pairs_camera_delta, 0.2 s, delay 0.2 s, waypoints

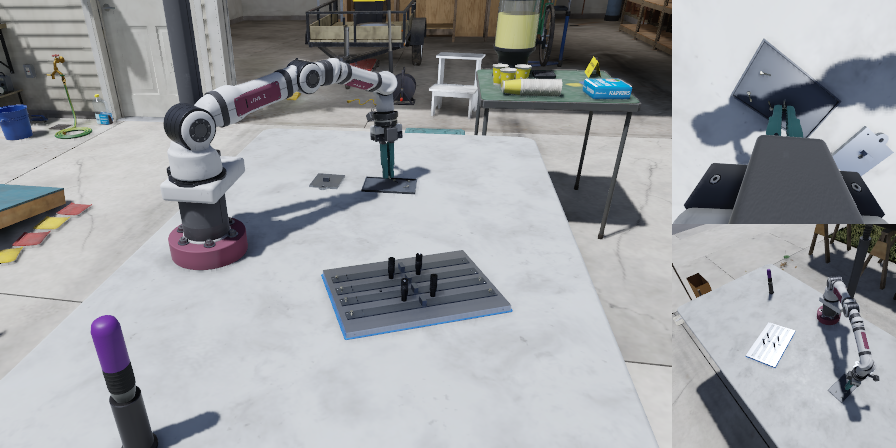R 148 -143 1483, 8 94 34, -94 18 -28, 6. Camera 1355, -3 -89 -46

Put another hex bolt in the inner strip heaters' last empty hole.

position x=+39 y=+9 z=-63 rotation rx=-9.4 ry=-20.8 rz=-13.9 grip=-6
